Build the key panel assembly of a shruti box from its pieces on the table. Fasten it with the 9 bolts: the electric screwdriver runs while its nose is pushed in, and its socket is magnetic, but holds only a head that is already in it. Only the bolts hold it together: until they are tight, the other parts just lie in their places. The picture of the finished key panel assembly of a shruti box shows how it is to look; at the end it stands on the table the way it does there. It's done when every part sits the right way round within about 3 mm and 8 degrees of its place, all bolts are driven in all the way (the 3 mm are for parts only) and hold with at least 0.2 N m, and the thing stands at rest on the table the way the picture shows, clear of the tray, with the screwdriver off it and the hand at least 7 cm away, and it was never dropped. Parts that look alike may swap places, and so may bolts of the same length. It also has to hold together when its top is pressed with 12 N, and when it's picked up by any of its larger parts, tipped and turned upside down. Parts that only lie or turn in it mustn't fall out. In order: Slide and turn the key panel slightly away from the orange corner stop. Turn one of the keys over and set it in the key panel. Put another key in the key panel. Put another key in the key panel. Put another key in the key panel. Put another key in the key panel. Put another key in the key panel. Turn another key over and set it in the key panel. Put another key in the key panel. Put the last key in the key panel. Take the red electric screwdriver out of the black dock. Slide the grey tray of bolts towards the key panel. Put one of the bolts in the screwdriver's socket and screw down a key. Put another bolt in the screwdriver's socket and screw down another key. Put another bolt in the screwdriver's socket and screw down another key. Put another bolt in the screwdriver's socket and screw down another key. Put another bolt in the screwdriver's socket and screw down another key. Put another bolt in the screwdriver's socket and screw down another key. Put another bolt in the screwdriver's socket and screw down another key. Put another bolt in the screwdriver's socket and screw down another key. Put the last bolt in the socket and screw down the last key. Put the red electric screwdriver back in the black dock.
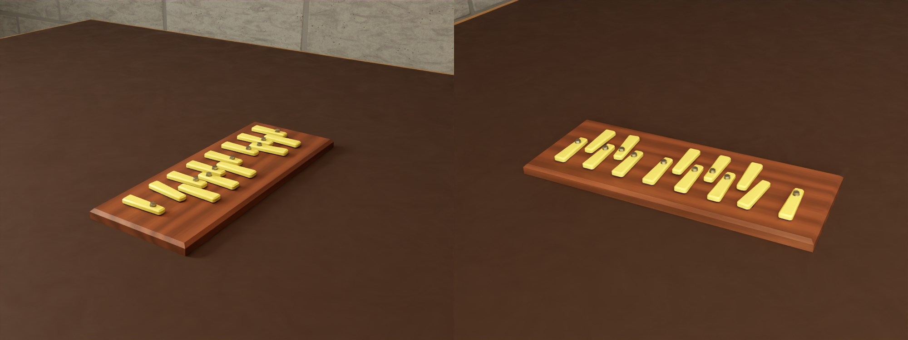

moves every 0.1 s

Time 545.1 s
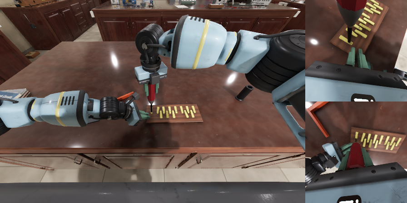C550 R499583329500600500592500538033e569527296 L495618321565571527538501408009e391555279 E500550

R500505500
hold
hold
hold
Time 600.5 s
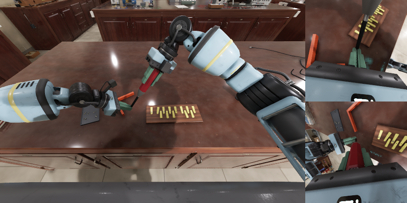C550 R494572332446581477575559531033e578550295 L473604324564572526538500408002e376545268 E500550

hold
hold
hold
hold
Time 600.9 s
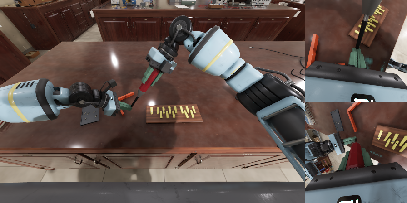C550 R494572333446581478575559531033e578551295 L473604324564572526538500408002e376545268 E500550

hold
L504496502501500498515
L504496502501500498508
hold
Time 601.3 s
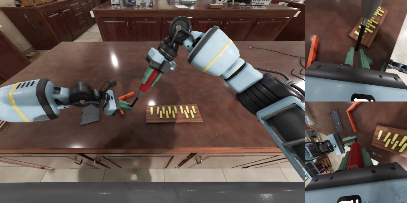C550 R494572333446581478575558531033e578551295 L473604324565571527538500408015e376545268 E500550

hold
hold
R505495500500500499500 L499505498
R512492501501500496500 L500510497
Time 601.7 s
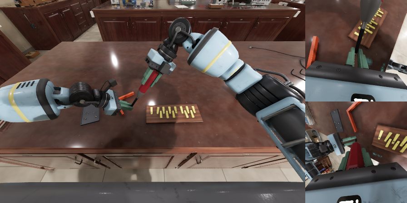C550 R494572332446581478575558531033e578551295 L474604324566570527538500408011e376546268 E500550

R525492499505500488500 L510513496
R537496496508500480500 L524512497
R540501494509499476500 L537509498
R539503494509499476500 L542508499
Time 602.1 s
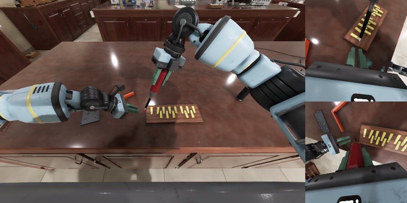C550 R505571331464592486586538535033e584543294 L481608323566571527538500408009e382549273 E500550

R533504494509500478500 L542507500e530508523
R529505494508500481500e510479497 L538506499
R521507496505500487500 L534506499
R513509498503500492500 L530507499
